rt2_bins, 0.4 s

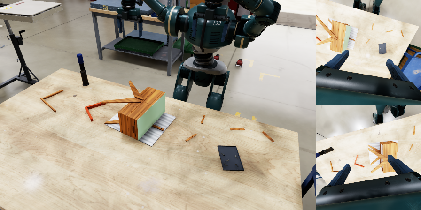R 385 -336 451, 0 0 -100, 0 100 0, 110. L 482 98 534, 0 0 -100, 0 100 0, 110. Base. Camera 1378 281 860, -72 -33 -61, -42 91 1

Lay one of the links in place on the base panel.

0 128 128 128 128 128 128 0 128 128 128 128 128 128 0 175 139 128
